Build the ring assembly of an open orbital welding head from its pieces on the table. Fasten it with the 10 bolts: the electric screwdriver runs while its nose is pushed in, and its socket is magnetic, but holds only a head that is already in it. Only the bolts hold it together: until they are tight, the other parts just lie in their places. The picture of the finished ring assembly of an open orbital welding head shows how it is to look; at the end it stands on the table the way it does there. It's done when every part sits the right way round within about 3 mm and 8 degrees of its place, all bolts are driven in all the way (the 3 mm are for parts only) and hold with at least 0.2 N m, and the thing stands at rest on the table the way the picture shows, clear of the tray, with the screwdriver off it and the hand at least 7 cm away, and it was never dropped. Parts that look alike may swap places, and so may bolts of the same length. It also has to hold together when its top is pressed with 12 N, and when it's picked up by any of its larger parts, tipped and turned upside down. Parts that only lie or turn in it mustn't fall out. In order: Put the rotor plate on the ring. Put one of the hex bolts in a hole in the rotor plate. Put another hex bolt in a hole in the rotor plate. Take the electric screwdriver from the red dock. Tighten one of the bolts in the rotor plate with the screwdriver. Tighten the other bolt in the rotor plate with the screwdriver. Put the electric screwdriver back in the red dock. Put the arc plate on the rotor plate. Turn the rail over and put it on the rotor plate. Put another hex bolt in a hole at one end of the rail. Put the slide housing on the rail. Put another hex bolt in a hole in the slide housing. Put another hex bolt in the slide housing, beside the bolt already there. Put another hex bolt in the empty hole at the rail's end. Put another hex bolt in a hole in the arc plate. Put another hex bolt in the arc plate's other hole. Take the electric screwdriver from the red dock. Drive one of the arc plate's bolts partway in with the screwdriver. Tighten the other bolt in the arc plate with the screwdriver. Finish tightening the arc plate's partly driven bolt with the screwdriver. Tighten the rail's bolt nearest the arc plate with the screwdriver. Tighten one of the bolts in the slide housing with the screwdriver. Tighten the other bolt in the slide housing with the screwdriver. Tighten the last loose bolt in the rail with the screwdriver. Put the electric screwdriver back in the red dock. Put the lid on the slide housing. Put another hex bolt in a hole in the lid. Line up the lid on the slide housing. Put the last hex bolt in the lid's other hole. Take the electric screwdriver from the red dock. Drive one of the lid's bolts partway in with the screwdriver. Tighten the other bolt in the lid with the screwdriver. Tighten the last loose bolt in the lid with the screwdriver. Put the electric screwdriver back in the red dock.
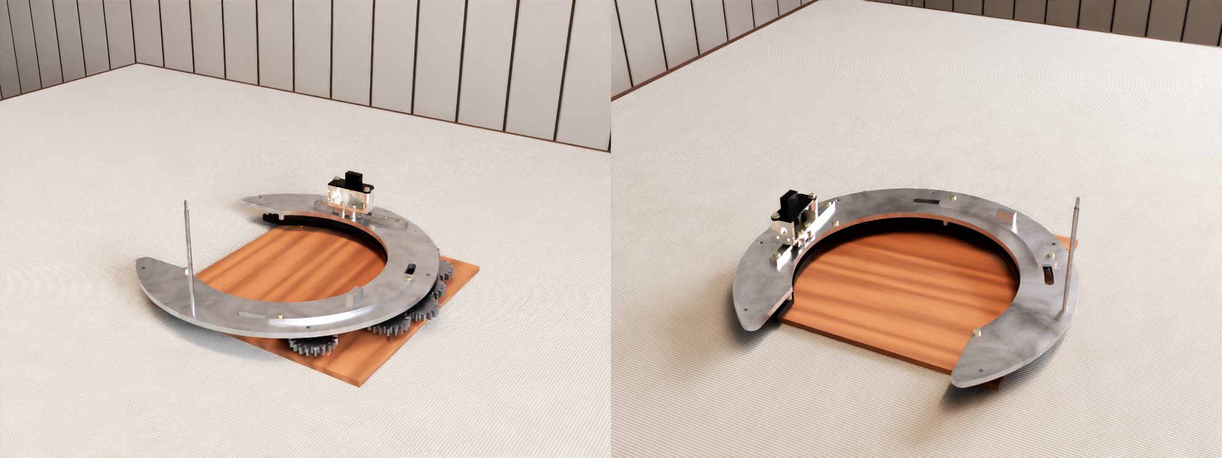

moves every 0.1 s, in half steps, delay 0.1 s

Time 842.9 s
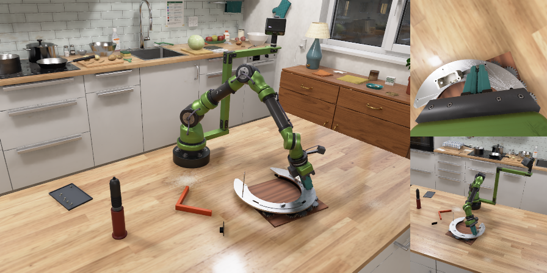C525 R603674522543589513529500404006e542578567

hold
hold
hold
hold
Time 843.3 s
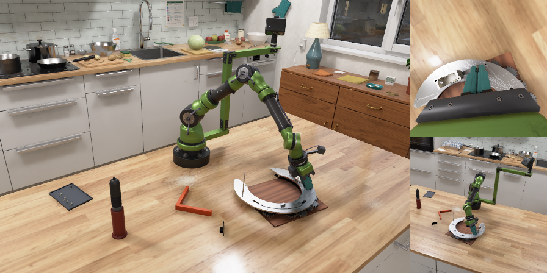C525 R603674522543589513529500404006e542578567

hold
hold
hold
hold
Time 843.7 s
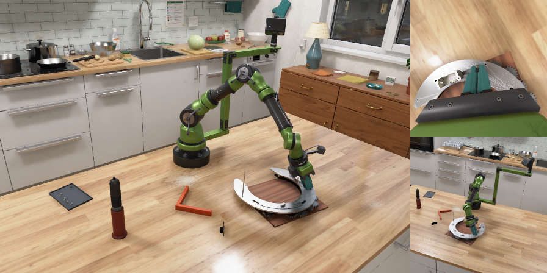C525 R603674522543589513529500404006e542578567

hold
hold
R500502498
hold
